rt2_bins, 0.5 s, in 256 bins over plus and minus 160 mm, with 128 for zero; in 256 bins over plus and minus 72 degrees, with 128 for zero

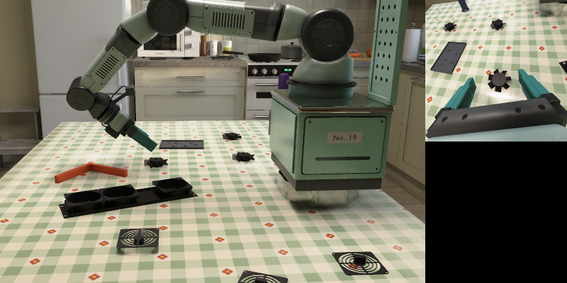R 428 -239 75, -73 -21 -65, -27 96 0, 94. Camera 362 1009 400, -10 -96 -25, -100 10 1

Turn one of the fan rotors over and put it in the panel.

0 119 128 104 128 128 129 8
